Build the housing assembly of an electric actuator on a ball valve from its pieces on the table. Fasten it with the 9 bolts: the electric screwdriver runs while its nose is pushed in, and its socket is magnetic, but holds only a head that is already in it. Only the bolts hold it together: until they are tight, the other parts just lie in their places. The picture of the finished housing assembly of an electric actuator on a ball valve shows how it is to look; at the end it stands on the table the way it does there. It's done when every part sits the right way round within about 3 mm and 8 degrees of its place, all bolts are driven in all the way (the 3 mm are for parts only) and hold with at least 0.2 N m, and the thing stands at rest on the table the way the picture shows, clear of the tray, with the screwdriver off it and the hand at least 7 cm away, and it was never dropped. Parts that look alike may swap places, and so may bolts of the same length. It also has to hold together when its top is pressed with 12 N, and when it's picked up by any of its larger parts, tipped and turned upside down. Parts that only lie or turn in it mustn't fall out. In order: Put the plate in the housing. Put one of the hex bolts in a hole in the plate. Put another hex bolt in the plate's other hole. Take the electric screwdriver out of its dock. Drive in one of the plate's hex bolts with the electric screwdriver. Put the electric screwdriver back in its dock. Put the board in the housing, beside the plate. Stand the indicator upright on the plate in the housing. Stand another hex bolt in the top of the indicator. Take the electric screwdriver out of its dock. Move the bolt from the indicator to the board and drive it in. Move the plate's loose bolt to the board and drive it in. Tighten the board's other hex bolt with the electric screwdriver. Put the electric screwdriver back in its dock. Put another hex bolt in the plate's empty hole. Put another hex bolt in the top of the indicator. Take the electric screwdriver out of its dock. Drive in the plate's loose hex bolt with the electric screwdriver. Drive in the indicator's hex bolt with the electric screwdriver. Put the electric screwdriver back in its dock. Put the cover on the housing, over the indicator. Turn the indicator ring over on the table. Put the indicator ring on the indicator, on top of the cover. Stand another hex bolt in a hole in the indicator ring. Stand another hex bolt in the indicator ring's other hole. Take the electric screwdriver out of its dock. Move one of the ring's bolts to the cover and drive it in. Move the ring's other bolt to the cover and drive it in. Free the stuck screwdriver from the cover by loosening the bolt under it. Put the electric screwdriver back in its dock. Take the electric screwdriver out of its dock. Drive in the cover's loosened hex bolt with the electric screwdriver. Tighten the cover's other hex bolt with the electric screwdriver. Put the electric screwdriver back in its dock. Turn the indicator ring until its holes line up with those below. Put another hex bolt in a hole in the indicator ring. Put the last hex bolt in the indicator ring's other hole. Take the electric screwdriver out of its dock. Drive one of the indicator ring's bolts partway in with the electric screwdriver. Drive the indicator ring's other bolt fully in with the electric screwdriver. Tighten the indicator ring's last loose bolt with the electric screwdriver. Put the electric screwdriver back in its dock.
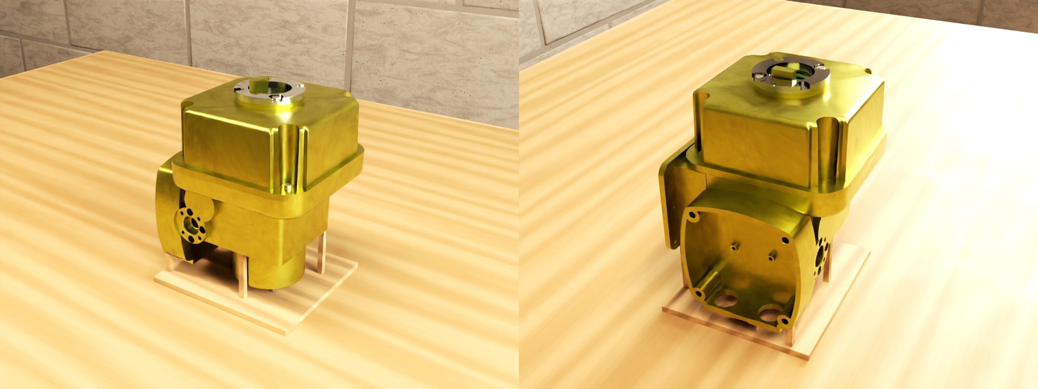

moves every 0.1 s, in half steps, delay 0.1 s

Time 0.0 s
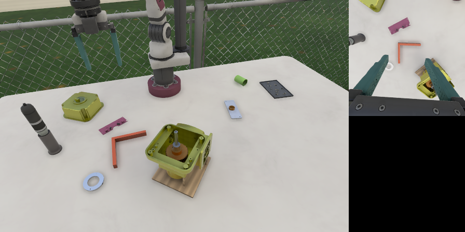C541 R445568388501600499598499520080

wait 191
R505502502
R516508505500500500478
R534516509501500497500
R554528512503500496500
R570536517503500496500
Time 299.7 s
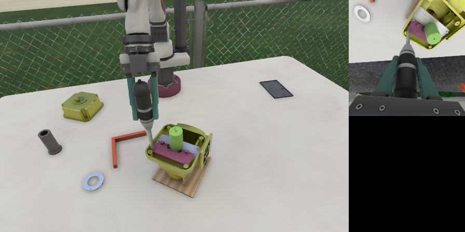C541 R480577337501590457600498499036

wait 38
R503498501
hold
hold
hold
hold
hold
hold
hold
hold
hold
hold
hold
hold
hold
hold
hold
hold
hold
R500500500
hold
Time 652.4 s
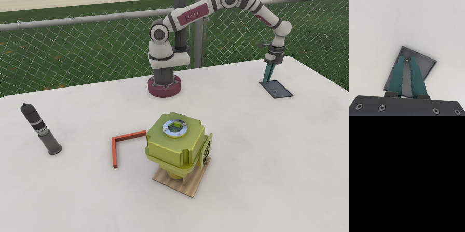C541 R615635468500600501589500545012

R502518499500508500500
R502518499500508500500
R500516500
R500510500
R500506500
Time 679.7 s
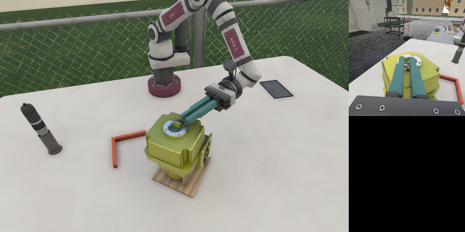C541 R504584344420514442442507581010

R543506538511500492500
R559516550515500490500
R571526559520498487500
R576530566522498486500
R581532570524496485500
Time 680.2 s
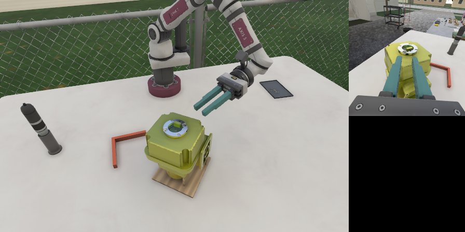C541 R518587356423529444441501581022

R582532572524496485500
R582532572525496484500
R582534572524494482500
R582534572524492482500
R581534570524492482500
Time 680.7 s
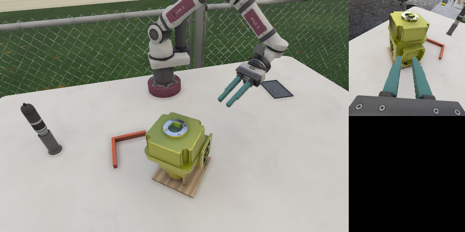C541 R539596375431550448437493577022

R581536570527490483500
R579536571526488481500
R580534573526488481500
R580532573526488481500
R581532570528486480500
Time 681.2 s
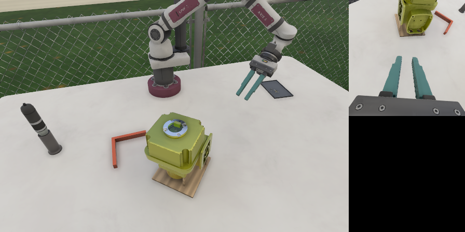C541 R560604394445570455428486568022

R581532570528484480500
R584532571528482480500
R585532572526482481500
R586532574526482481500
R586532574527482479500
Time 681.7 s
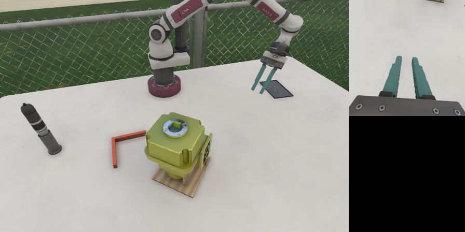C541 R582612413462586466416484553022

R586532574527480479500
R588530575527480479500
R588528575527480479500
R587526573527478479500
R586526571527478479500
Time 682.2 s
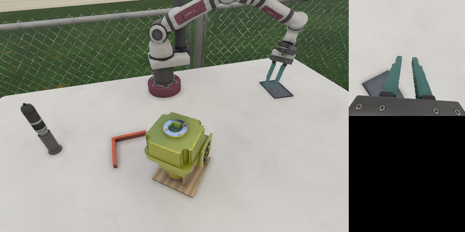C541 R604619433483597483406489534022

R583528569525480479500
R571528559522482481500
R554526546516486484500
R536522528512492489500
R519516515507496492500
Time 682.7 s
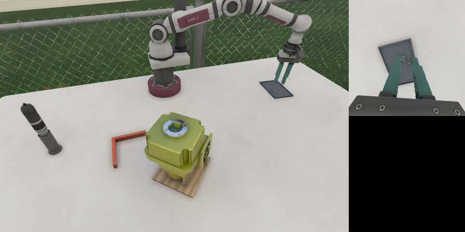C541 R621626448498600499402498517022

R509508504503498496500
hold
hold
hold
hold
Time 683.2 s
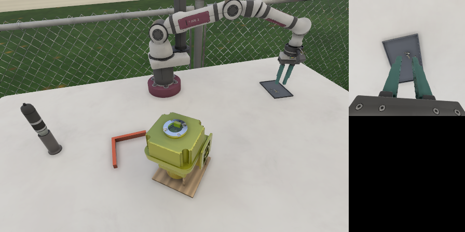C541 R623627449500600501401500516022

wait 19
R500506500
R499512498
R501522497
R500532496
R500538496
